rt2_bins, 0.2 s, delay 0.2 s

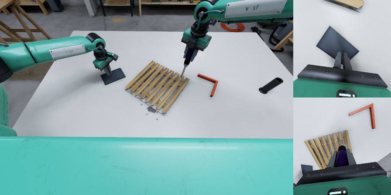R 611 -213 207, 0 0 -100, -64 -77 0, 29. L 646 248 55, 1 -2 -100, -86 51 -2, 7. Base. Camera 125 0 606, 52 1 -86, 1 -100 0

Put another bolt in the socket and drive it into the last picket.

0 128 128 128 128 128 128 255 132 141 126 128 128 111 235 128 128 128
